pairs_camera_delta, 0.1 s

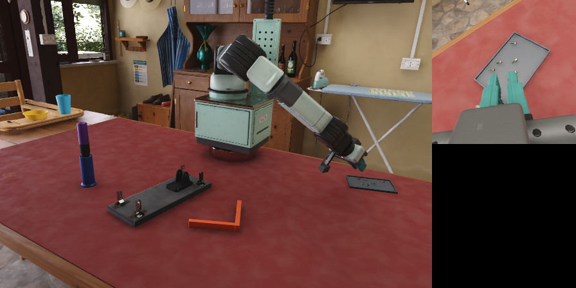R 473 71 1048, 64 48 60, 52 30 -80, 14. Camera 1240, 2 -94 -33

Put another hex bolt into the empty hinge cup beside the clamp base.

position x=+16 y=+13 z=+10 rotation rx=+0.6 ry=-0.5 rz=-1.6
